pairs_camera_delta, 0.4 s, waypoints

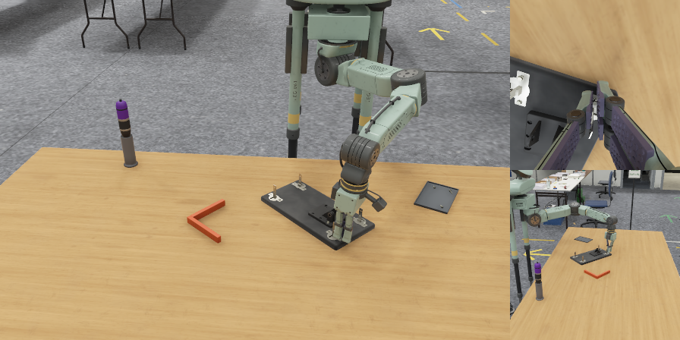R 229 162 1223, -5 83 55, -54 44 -72, 5. Base. Camera 788, -1 -87 -50

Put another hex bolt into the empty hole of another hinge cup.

position x=+1 y=+4 z=+2 rotation rx=+0.1 ry=+0.0 rz=+0.1 grip=-5 | base forward=+0 left=+0 turn_left=+0.0
